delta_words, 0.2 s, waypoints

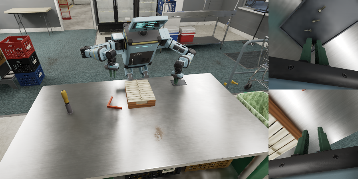R -193 741 1201, -1 100 -1, -97 -1 24, 22. L 425 901 1326, 0 100 0, 66 1 -75, 10. Base. Camera 1681, 0 60 80, 100 0 0

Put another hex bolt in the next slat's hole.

R right 1 ccw 1 L down 5 tipaway 0 B500500500
